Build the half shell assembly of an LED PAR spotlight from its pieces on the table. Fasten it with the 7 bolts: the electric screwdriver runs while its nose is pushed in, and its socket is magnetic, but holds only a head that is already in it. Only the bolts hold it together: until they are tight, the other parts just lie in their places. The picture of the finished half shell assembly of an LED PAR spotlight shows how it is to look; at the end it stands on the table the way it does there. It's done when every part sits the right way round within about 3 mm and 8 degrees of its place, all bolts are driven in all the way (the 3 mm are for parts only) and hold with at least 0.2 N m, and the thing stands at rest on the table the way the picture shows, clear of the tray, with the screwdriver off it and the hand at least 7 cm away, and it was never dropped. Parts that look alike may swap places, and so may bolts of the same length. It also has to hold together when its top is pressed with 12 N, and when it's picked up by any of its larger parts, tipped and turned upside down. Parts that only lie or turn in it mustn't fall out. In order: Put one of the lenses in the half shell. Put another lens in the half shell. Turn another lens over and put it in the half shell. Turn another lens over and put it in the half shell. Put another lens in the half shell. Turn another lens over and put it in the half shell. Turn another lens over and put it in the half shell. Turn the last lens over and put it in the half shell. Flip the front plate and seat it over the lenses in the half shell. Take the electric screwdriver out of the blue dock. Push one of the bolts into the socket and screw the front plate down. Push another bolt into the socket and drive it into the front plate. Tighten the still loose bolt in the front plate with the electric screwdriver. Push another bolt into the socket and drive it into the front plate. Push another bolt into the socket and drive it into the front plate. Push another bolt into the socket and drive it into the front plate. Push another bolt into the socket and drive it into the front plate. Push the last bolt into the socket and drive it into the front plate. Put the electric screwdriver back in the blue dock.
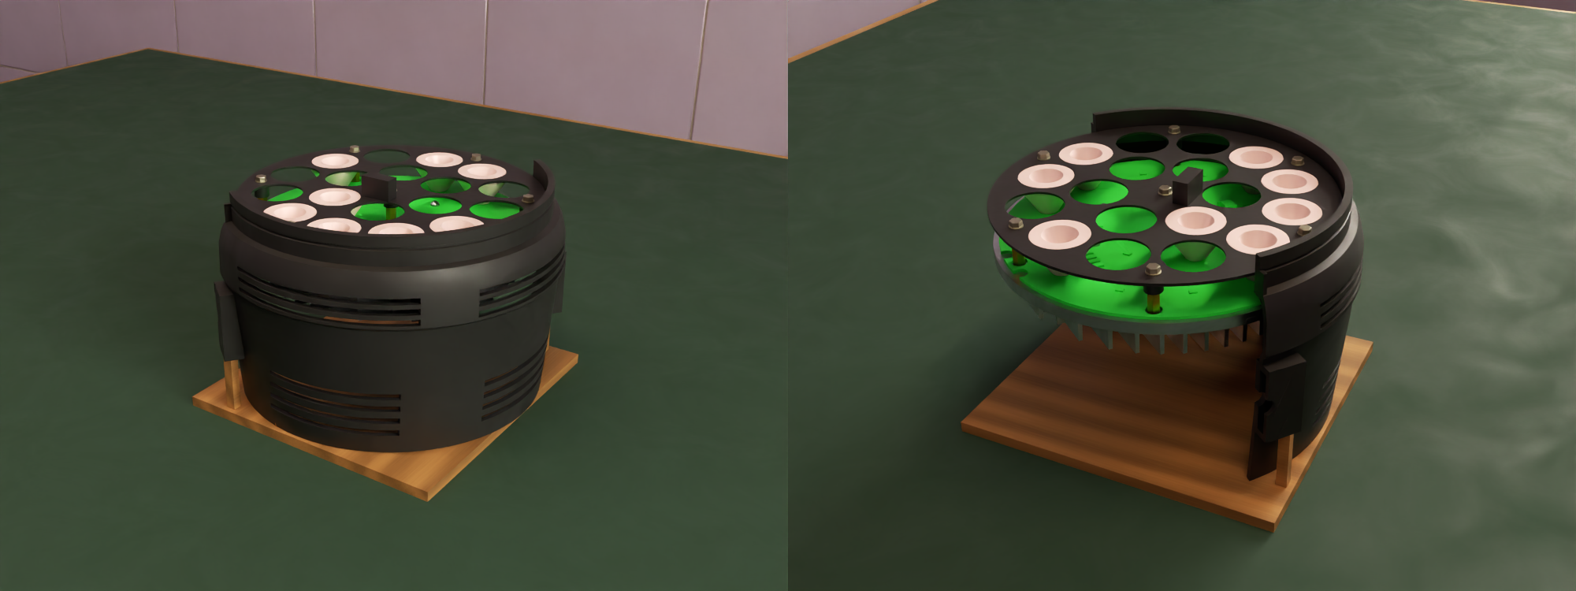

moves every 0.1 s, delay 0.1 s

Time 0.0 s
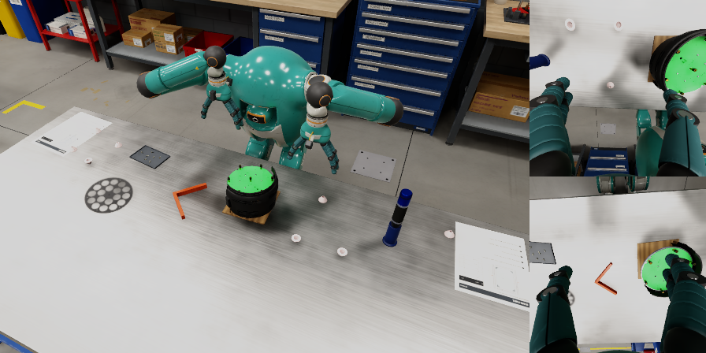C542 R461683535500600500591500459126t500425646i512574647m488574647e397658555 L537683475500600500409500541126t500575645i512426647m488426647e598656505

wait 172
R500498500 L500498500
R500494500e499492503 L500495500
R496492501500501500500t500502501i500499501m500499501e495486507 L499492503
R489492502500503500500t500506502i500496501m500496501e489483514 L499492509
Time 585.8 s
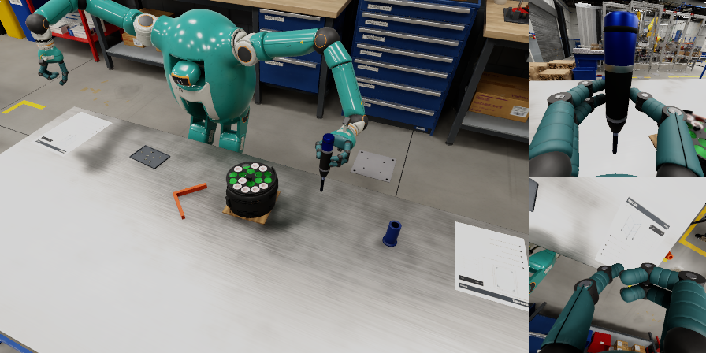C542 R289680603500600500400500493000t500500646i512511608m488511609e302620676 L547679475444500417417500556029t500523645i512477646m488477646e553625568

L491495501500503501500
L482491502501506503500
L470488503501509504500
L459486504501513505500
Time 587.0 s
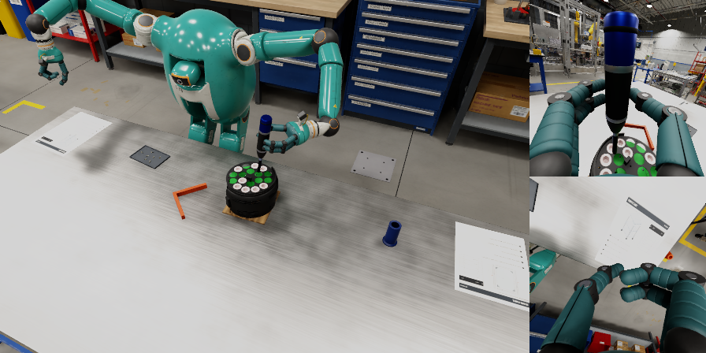C542 R289680603500600500400500493000t500500646i512511608m488511609e302620676 L494666485407491465466489593028t500523645i512477646m488477646e552627565

L448495520498521499500
L449497522497521499500
L451500524496522498500
L452503526493522495500
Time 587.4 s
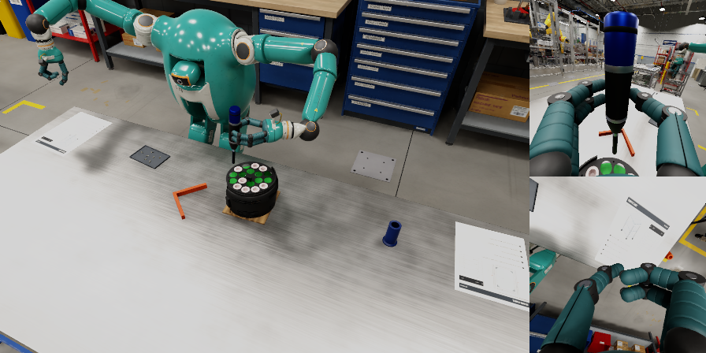C542 R289680603500600500400500493000t500500646i512511608m488511609e302620676 L472665495400493496497494600028t500523645i512477646m488477646e551636560

L456508528489520493500
L461513528483517491500
L467516526476513490500
L472515522470509489500
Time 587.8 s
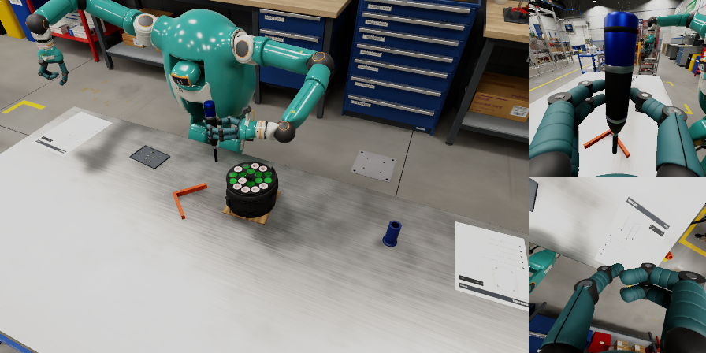C542 R289680603500600500400500493000t500500646i512511608m488511609e302620676 L454671507403508521523517596028t500523645i512477646m488478646e548642555

L476514519466506489500
L480513516464506489500
L482513515465507489500
L481513514465509489500
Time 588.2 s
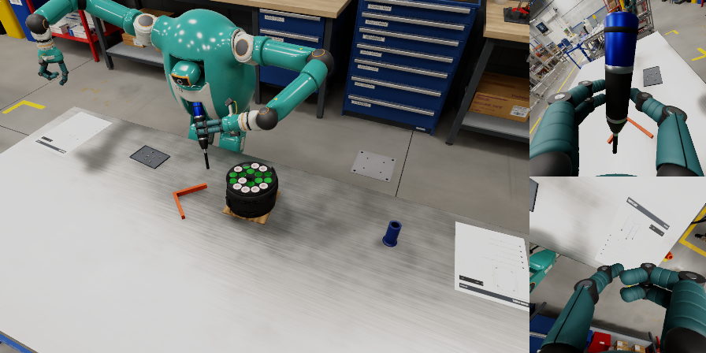C542 R289680603500600500400500493000t500500646i512511608m488511609e302620676 L445678514409536520538556574028t500523645i512477646m488478646e548638555

L481513515466512488500
L481513515467514488500
L481513515468515487500m500519493
L481513515470517486500
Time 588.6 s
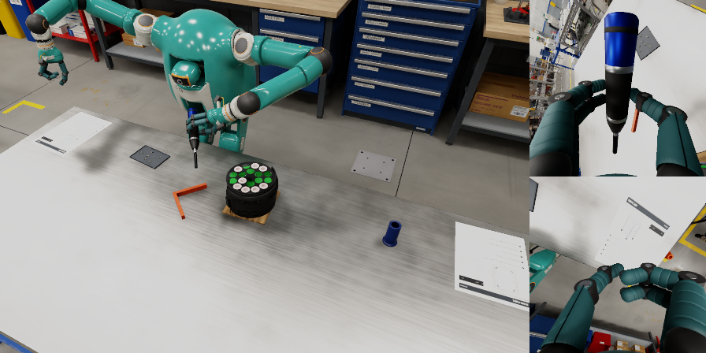C542 R289680603500600500400500493000t500500646i512511608m488511609e302620676 L437685520421560513561574530028t500523645i512478646m488478646e545637552

L481512515471519486500
L481514515472521486500
L480514515473523485500
L480514515475524484500
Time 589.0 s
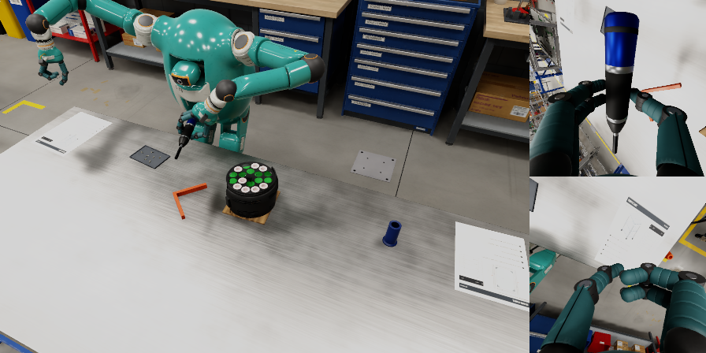C542 R289680603500600500400500493000t500500646i512511608m488511609e302620676 L428691526439579506577561479028t500523645i512478646m488478646e536640542

L480514514477525483500e459507470
L480514515479526482500
L480513515481528482500
L480513516484529482500
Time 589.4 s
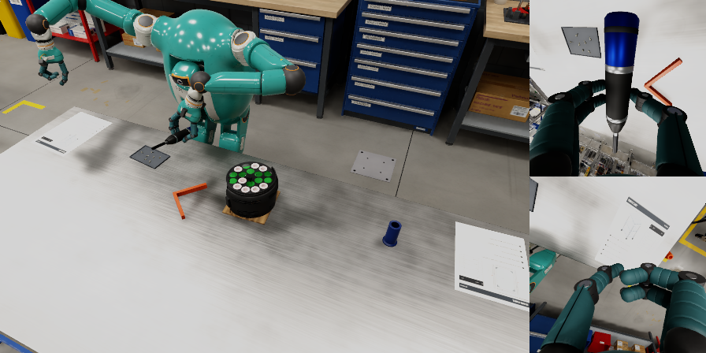C542 R289680603500600500400500493000t500500646i512511608m488511609e302621676 L420698533463593498571527435028t500523645i512478646m488478646e517644530

L479513516486529481500
L479514516487529480500
L479514515489530480500e435497491
L479515515492530479500
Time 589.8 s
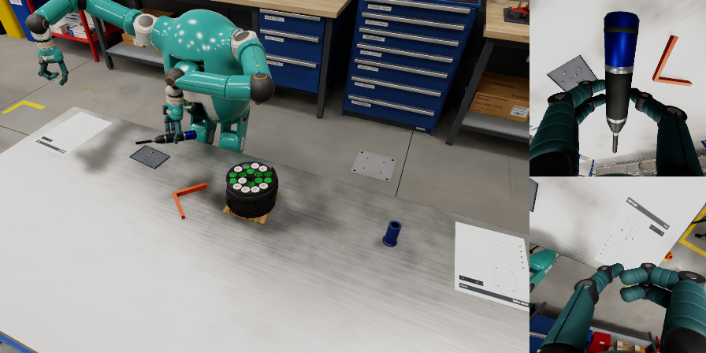C542 R289680603500600500400500493000t500500646i512511608m488511609e302620676 L412705539489599490538495408028t500523645i512478646m488478646e490645523

L479515515494530478500
L480516516497530478500
L480515516499530477500
L480515515501529477500
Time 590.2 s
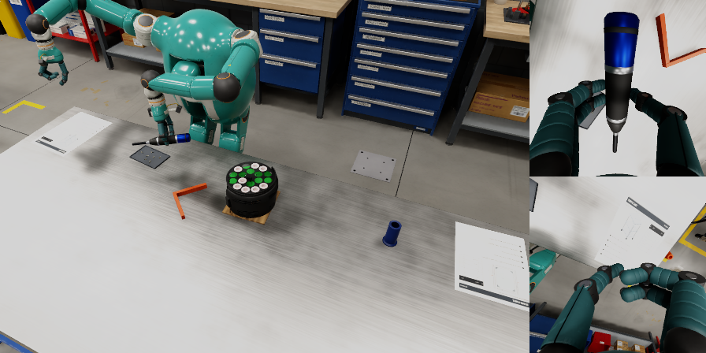C542 R289680603500600500400500493000t500500646i512511608m488511609e302620676 L403712545517597484490485402028t500523645i512478646m488478646e462645525

L481516515502527479500e445500521
L484516513503523482500e452495522
L488516509503517486500
L492515506503511491500
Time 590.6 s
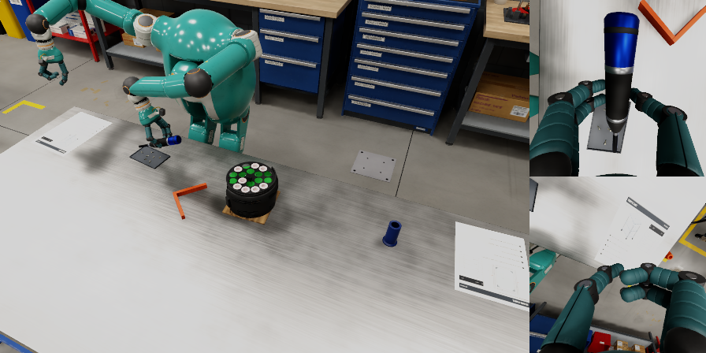C542 R289680603500600500400500493000t500500646i512511608m488511609e302620676 L397719550537590478455497411028t500523645i512478646m488478646e441646534

L497511503
L499506500500501499500
L500502500
L500500501500500501500
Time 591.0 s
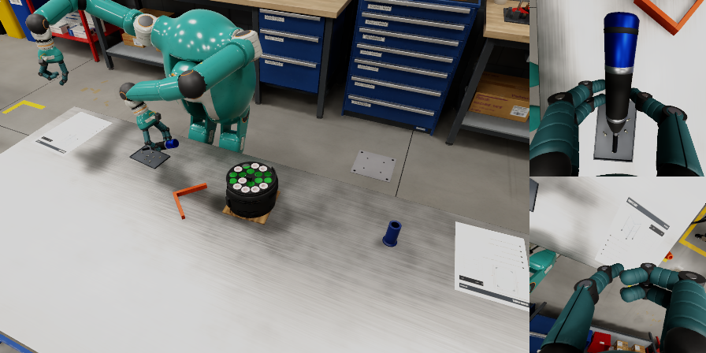C542 R289680603500600500400500493000t500500646i512511608m488511609e302620676 L396723551540589478451500413028t500523645i512478646m488478646e438648536

hold
hold
hold
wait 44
R501500499500499500500 L501499501500499500500
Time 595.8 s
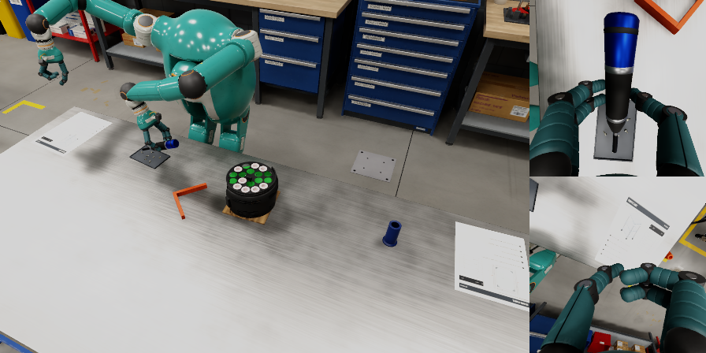C542 R289680603500600500400500493000t500500646i512511608m488511609e302620676 L396723551539589478451500413028t500523645i512478646m488478646e439648536

R502500496500494500500 L504499504500495500500
R504500491500487499500 L510500508501489501500
R507501484500479499500 L518499514501481501500
R510503477500472498500 L524498518501475501500
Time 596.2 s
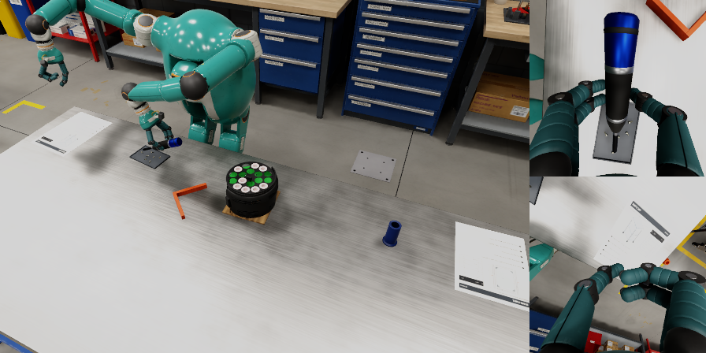C542 R290680600501600500402501480000t500500646i512511608m488511609e301621675 L399723554540590483461500408028t500523645i512478646m488478646e440649535

R513506473500466498500 L528498519501470501500
R515508473500463498500 L527499518501469500500
R517511473500462497500 L520500514500474499500
R519514474499462497500 L510502509499481499500
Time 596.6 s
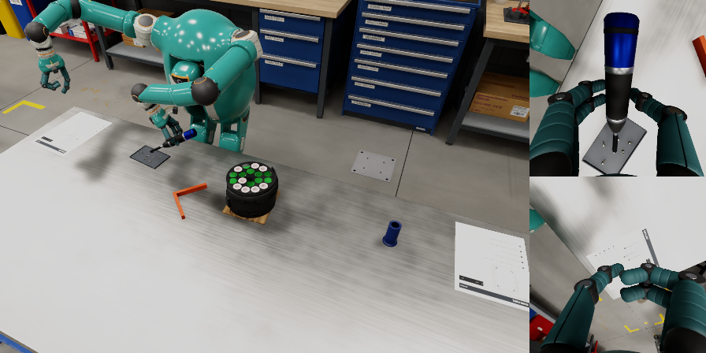C542 R298683587504600502429504429000t500500646i512511608m488511609e297627661 L411723563543590504507501400028t500523645i512478646m488478646e452652529

R521517474498462497500 L500505504500488499500
R523518475498461496500e497510473 L494506500
R524519476498461496500 L492505499500498500500
R526520477497462496500 L493503499
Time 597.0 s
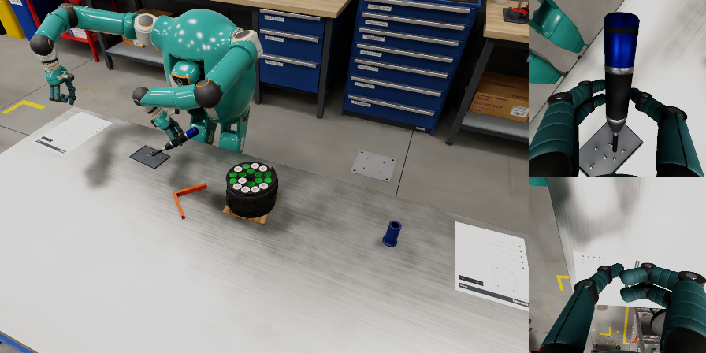C542 R307690577508600503480504402000t500500646i512511608m488511609e295631649 L410725563543590508518500402028t500523645i512478646m488478646e451653530

R528524478497463495500
R530523478496462495500
R532524479495462494500
R534526481494462494500e502517476
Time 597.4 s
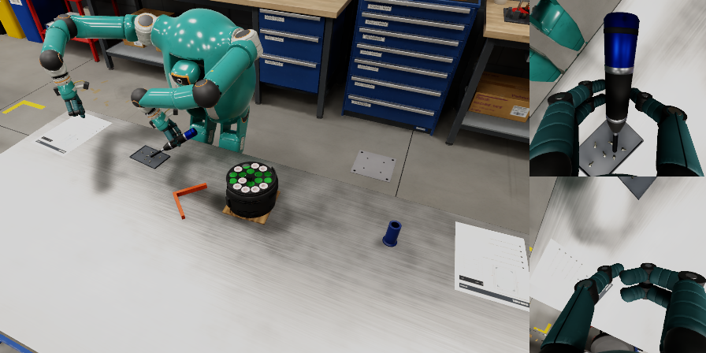C542 R321701567514599504536499407000t500500646i512511608m488511609e296640638 L409726563543590508519500402028t500523645i512478646m488478646e451654530

R534527482494463494500
R535527483494463494500
R537527484493463494500
R539530485492463493500
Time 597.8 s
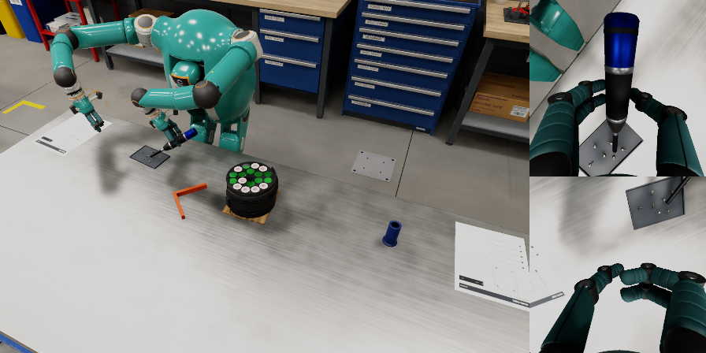C542 R336713560521598505579486440000t500500646i512511608m488511609e298649627 L409726563543590508519500402028t500523645i512478646m488478646e451654530

R540532487491463493500
R541532488491464493500e512524478
R540533490491466493500
R536531491491471494500
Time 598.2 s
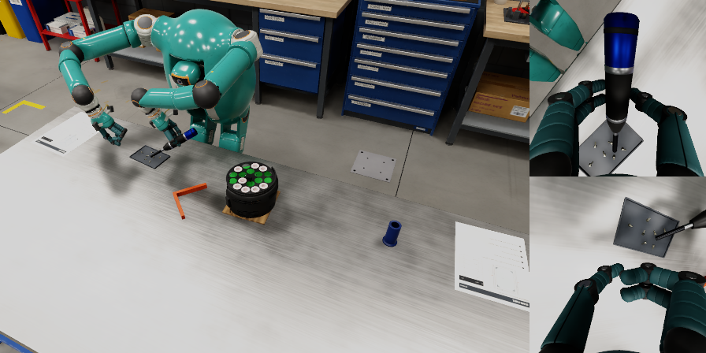C542 R354727555528596506596472491000t500500646i512511608m488511609e303660617 L409726563543590508518500402028t500523645i512478646m488478646e451654530

R528529495493478495500
R520523496495484497500
R510516498497492498500
R503510499499497499500
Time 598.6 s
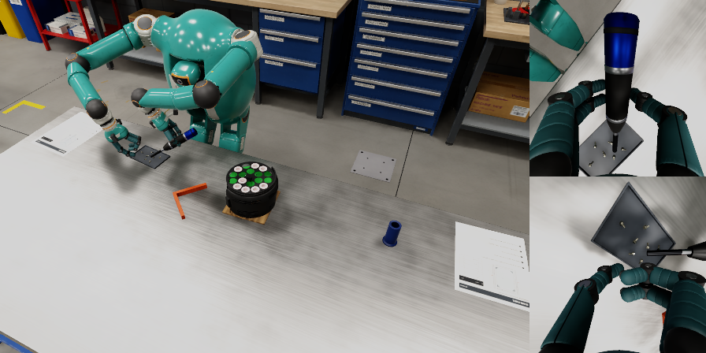C542 R363737553532595506593467517000t500500646i512511608m488511609e308668613 L409726563543590508518500402028t500523645i512478646m488478646e451654530

hold
hold
hold
R500500500
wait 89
R503501502 L498500500
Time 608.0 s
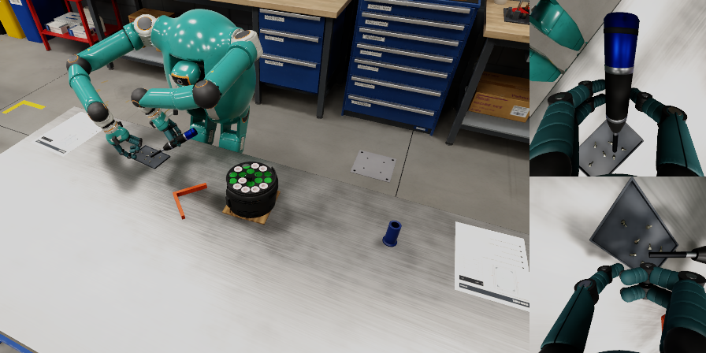C542 R363738553532594506593467517000t500500646i512511608m488511609e308668613 L409726563543590508518500402028t500523645i512478646m488478646e451654530

R506503504 L496502499500501500500
R509506505 L494504499
R511508506 L494505499500501501500
R510508505499501500500 L495504499
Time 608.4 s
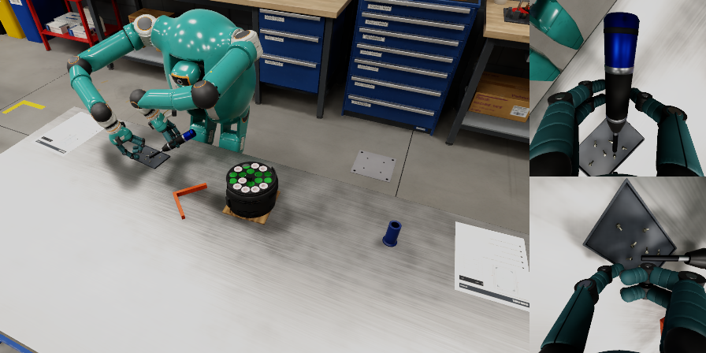C542 R366740555532594507593467517000t500500646i512511608m488511609e308669613 L407728563543590508518500402028t500523645i512478646m488478646e449655531

R507506503 L497503499
R503505501500500500500
R501504500 Li500520493
R500502500
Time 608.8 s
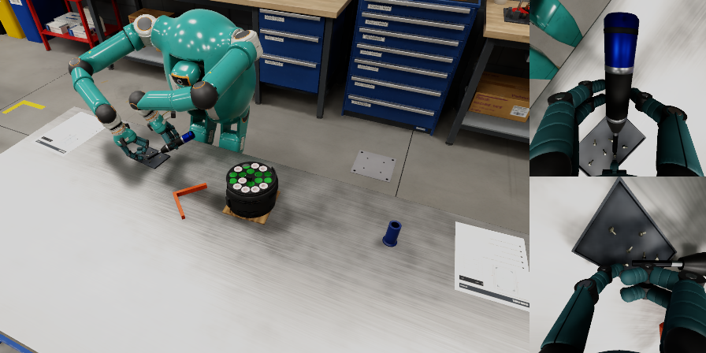C542 R368743556532595506593467517000t500500646i512511608m488511609e309671613 L406729563542590508517500401028t500523645i512478646m488478646e448656531

hold
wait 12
R501501500 L499499500
L498500500
L497500500
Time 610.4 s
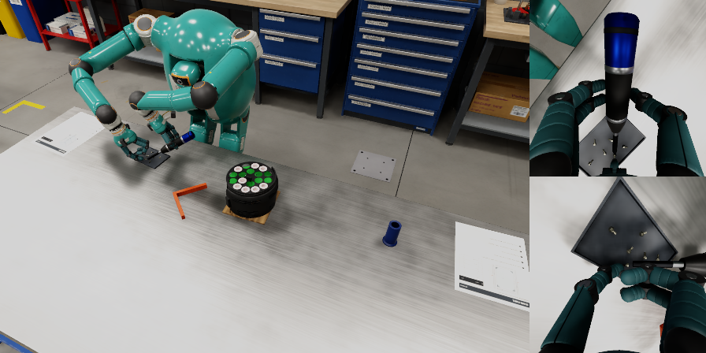C542 R368743556532595506593467517000t500500646i512511608m488511609e309672613 L406729563542590508517500401028t500523645i512478646m488478646e448656531

R501500500
hold
hold
Rt500499499
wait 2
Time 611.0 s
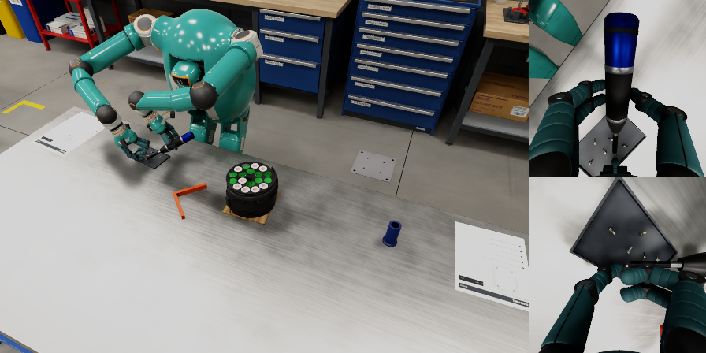C542 R369743556532595506593467517000t500500645i512511608m488511609e309672613 L406729563542590508517500401028t500523645i512478646m488478646e448656531

hold
Rt500500501
L499499499
hold
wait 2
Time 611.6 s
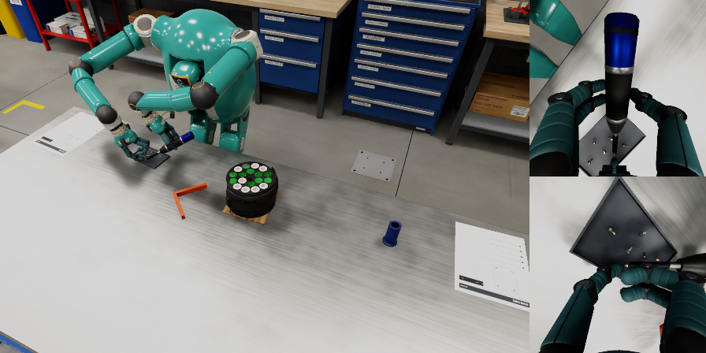C542 R369743556532594506593467517000t500500646i512511608m488511609e309672613 L405729562542590508517500401028t500523645i512478646m488478646e448656532

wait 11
R501500501
hold
R502500501
hold
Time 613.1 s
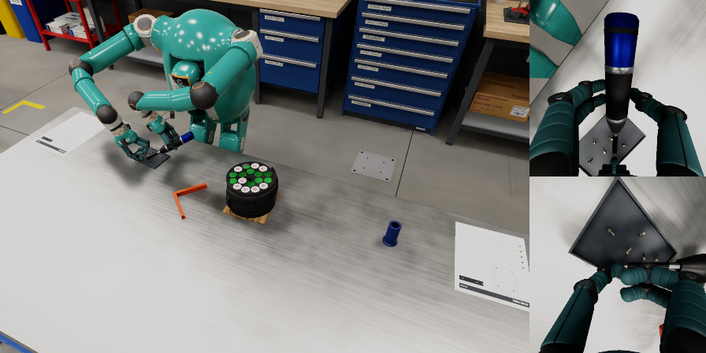C542 R369743556532595506593467517000t500500646i512511608m488511609e309672613 L405729562542590508517500401028t500523645i512478646m488478646e448656532

R502500500
R502500500
hold
hold
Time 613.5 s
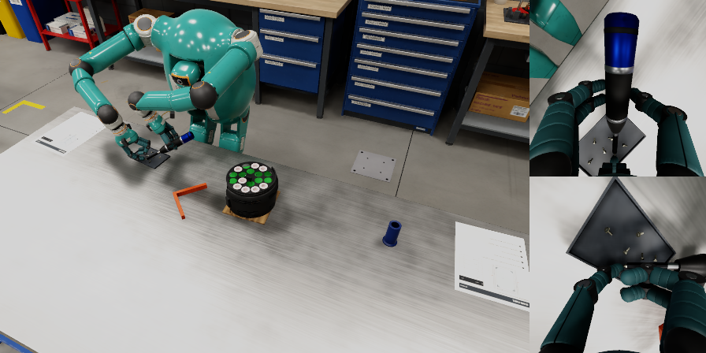C542 R370743556532595506593467517000t500500646i512511608m488511609e309672612 L405729562542590508517500401028t500523645i512478646m488478646e448656532

R501500500
Rt500500499
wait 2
Rt500501500
R501500500 Lm500519494
hold
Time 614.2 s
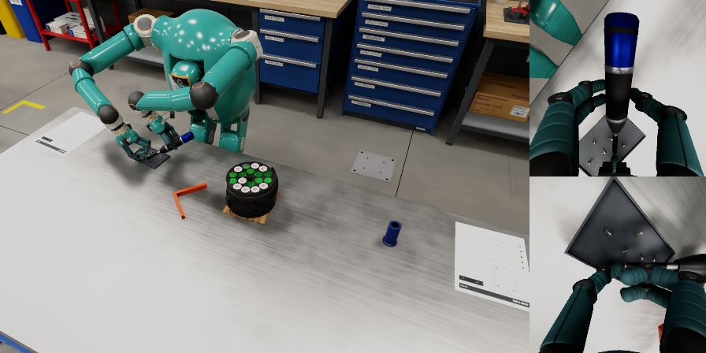C542 R370743556532595506593467517000t500500646i512511608m488511609e309672612 L405729562542590508517500401028t500523645i512478646m488478646e448656532

hold
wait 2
Re504520508
Rt500502500
R500501501
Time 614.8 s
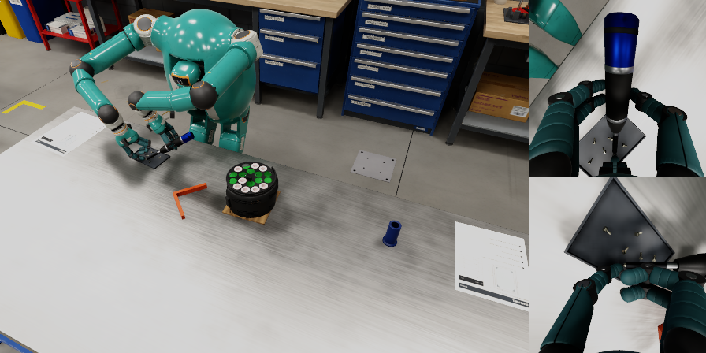C542 R370743556532594506593467517000t500499646i512511608m488511609e310677614 L405729562542590508517500401028t500523645i512478646m488478646e448656532

hold
hold
R500501500t500501499
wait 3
L500499499504497500500
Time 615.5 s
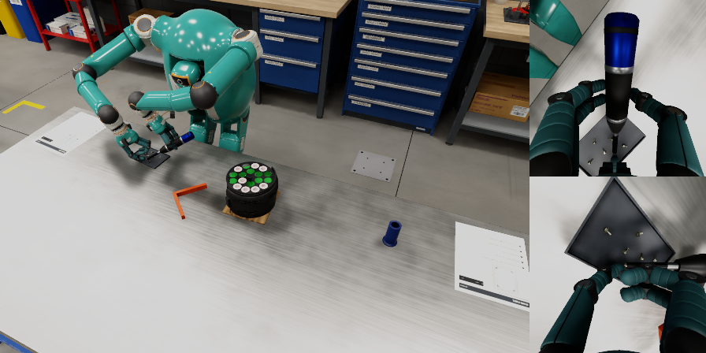C542 R370743556532595506593467517000t500500645i512511608m488511609e311677614 L405729562542590508517500401028t500523645i512478646m488478646e448656532

L500499498510494501500
R500500500 L500499497513493502500
L500499497514493503500
L500500498514493503500m500519493
